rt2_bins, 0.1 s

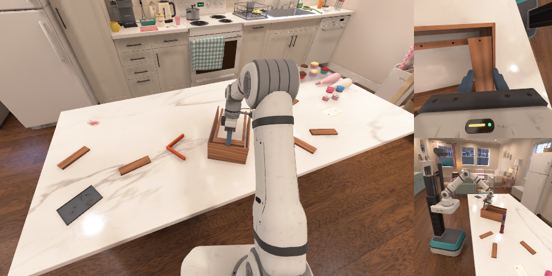R 604 26 123, -25 6 -97, -94 22 26, 43. Base. Head -2 45. Camera 6 148 730, 71 -2 -70, -3 -100 0

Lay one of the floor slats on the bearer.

0 128 128 128 128 128 128 121 128 128 128 128 128
